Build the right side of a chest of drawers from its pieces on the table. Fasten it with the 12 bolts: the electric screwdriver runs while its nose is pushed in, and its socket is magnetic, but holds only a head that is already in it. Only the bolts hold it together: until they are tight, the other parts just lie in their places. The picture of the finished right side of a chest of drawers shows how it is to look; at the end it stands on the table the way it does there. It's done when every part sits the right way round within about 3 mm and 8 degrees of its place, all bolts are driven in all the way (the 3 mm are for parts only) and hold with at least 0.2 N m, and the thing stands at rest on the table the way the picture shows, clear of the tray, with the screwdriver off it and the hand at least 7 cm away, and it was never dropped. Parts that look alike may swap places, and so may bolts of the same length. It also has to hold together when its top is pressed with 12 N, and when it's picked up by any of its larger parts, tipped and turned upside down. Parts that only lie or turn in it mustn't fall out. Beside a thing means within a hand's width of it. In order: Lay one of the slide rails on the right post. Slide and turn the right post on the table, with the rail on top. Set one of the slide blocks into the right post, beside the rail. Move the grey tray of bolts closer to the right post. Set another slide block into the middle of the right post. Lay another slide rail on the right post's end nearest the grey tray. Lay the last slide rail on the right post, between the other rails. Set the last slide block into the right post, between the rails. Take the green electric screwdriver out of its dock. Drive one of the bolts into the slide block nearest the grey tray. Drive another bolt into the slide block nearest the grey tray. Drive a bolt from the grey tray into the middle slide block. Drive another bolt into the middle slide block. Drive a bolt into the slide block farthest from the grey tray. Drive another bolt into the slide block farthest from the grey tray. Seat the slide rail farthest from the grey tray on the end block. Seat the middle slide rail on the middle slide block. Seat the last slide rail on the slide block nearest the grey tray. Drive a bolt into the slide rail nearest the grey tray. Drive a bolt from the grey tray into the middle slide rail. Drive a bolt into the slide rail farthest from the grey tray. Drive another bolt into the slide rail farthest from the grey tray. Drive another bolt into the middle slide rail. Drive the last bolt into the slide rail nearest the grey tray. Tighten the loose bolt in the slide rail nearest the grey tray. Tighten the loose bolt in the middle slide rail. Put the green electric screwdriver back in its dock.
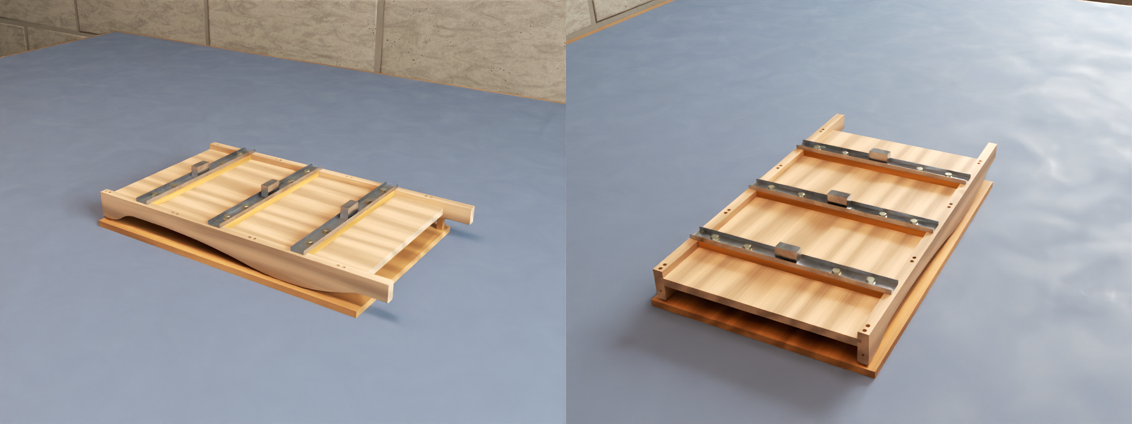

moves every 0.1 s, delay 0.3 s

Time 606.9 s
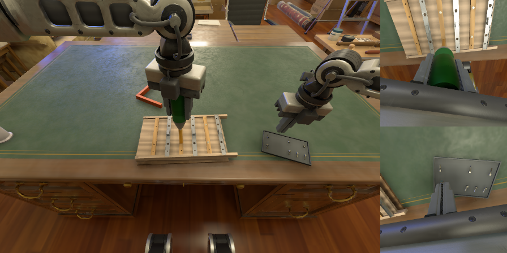C550 R570599328492599508600509498001e623535270 L494574320500600500596500471037e425515302 E500550

R477498502507485506500
R478498503507485506500
R478498503507484506500 L500504499
R477498502507484506500e498500503
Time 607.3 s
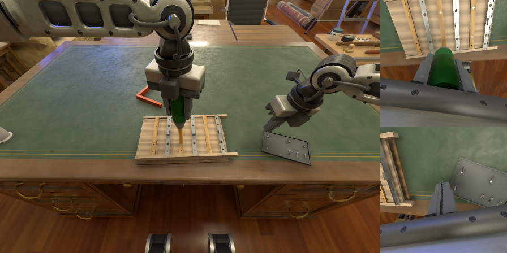C550 R560598329480597515596516522001e623536270 L494574320500600500596500471037e425515302 E500550

R476498501507485506500
R477498502507485506500
R477498502507485506500 L500505500
R477496502507485506500
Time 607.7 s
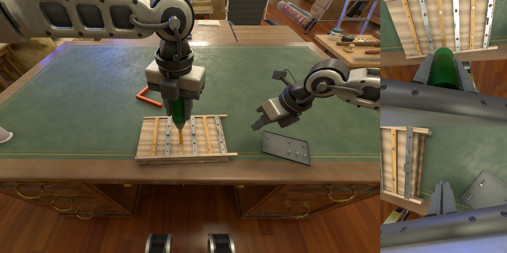C550 R550598330468593519586521546001e622538271 L494575320500600500596500471037e425515302 E500550

R476496501507485506500
R477497501507485506500
R477498501507484506500 L500504500
R478497502507484506500
